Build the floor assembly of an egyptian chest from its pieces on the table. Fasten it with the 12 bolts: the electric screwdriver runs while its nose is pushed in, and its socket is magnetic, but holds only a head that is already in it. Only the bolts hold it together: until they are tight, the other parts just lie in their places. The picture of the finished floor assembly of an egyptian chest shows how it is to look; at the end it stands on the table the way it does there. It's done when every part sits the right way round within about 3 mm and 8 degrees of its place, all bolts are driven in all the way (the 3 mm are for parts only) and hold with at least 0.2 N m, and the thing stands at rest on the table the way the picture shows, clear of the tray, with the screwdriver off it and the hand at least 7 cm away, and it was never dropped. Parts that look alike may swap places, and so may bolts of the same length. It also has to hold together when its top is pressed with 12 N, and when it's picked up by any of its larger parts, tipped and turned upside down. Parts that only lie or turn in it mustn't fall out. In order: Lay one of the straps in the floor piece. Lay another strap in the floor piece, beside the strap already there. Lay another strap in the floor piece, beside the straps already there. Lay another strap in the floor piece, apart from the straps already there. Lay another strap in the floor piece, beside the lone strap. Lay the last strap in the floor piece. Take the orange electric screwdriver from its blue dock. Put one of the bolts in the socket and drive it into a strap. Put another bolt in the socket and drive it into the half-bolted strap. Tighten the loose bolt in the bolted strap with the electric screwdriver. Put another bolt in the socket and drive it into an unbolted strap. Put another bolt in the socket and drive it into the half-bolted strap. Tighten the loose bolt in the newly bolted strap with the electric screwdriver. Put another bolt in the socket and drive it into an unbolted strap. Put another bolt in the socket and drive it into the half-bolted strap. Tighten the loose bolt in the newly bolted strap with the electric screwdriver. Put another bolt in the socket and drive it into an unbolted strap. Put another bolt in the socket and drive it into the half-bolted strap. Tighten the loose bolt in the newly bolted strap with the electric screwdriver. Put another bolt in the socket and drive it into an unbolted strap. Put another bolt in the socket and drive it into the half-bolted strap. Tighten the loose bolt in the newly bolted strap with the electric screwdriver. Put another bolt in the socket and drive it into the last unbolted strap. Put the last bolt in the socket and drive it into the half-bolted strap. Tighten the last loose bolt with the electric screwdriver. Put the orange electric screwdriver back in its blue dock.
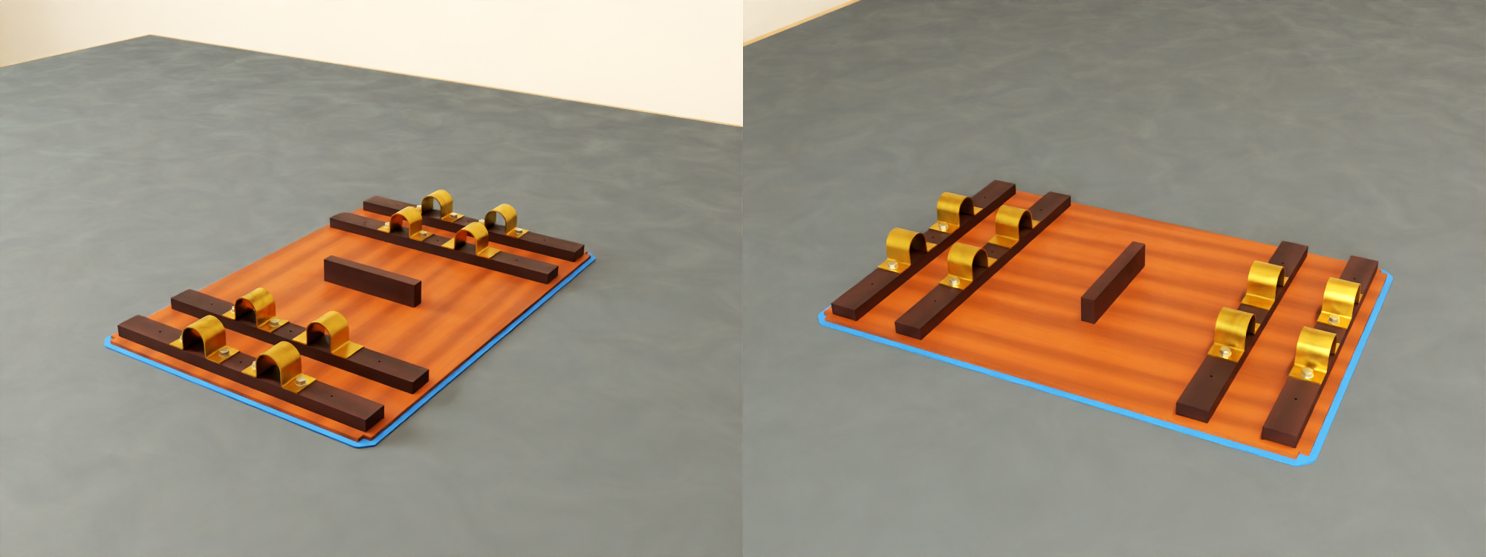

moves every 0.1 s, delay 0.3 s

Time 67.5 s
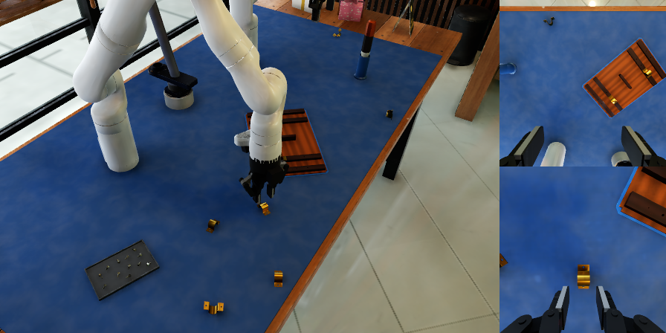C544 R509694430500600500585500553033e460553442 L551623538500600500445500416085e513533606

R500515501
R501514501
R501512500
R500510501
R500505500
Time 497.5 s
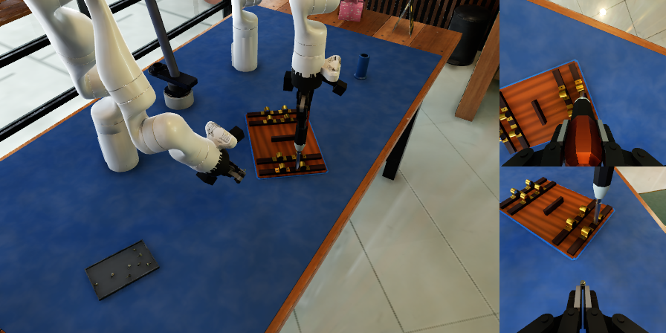C544 R493684440546577543568501426002e422552417 L534660466501600499477499403030e518564542

hold
L499502500
L498502501
L494502502499500497500
L489501505497500494500
L483501507496500490500
L479502509494500487500
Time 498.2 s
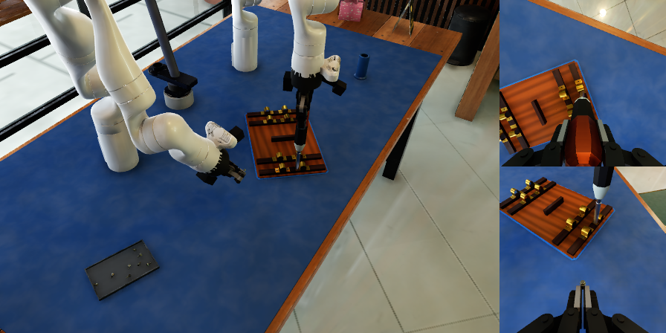C544 R493684440546577543568501426002e422552417 L534661466502600499477499403030e518564542

L476504511493501485500
L475506511493501485500e453485515
L478508510494500486500
L479509509495499486500e451499507
L480510509495499487500
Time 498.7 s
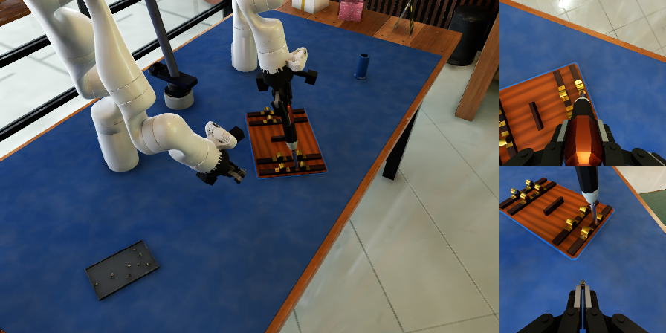C544 R493684440546577543568501426002e422552416 L523662471527596488476495403030e501553550

L480513509495500487500e447508505
L482512508495500488500
L486509506497500491500
L493502505498500496500
L496495503
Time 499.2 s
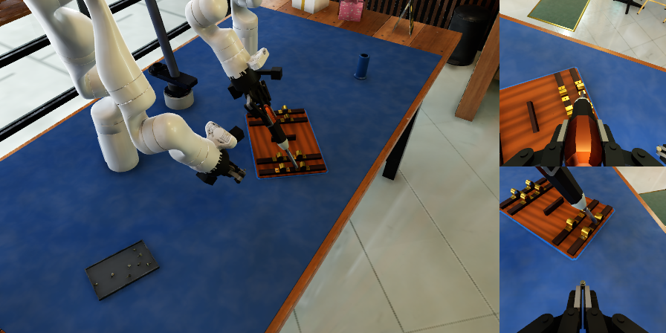C544 R493684440546577543568501426002e422552416 L512667475552583478474491404030e474552555

L496491501
L497491500
hold
L499497500
hold
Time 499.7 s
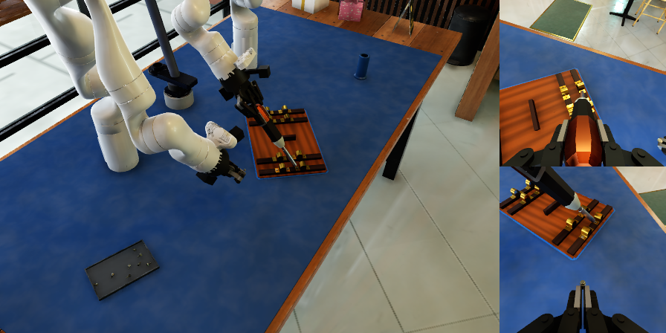C544 R493684440546577543568501426002e422552417 L508667477556579476474490404030e464554557

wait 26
L500497500
L499493500
L499487500498500502500
L500483500497500505500
L503477500495499509500
